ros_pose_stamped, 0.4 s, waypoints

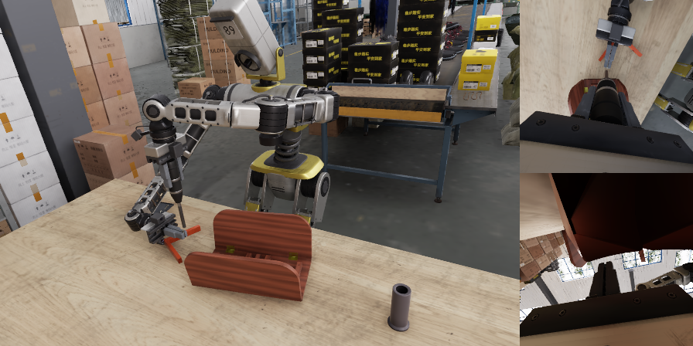R 490 -69 845, -2 100 0, -100 -2 0, 2. L 490 -49 1040, 0 0 -100, -100 -3 0, 38. Base. Camera 1087 664 1462, -74 -52 -43, -53 84 -10
right_pose: {position: {x: 0.4897, y: -0.0690, z: 0.8451}, orientation: {x: -0.506, y: 0.494, z: 0.506, w: 0.495}}
right_gripper: {position: 0.0017}
left_pose: {position: {x: 0.4896, y: -0.0490, z: 1.0400}, orientation: {x: -0.716, y: 0.698, z: 0.000, w: 0.000}}
left_gripper: {position: 0.0375}
base: {forward: 0.0000, left: 0.0000, turn_left: 0.000}

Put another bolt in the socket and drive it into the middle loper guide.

right_pose: {position: {x: 0.4894, y: -0.0581, z: 0.8546}, orientation: {x: -0.506, y: 0.493, z: 0.505, w: 0.495}}
right_gripper: {position: 0.0054}
left_pose: {position: {x: 0.4893, y: -0.0490, z: 1.0413}, orientation: {x: -0.717, y: 0.697, z: 0.000, w: -0.001}}
left_gripper: {position: 0.0000}
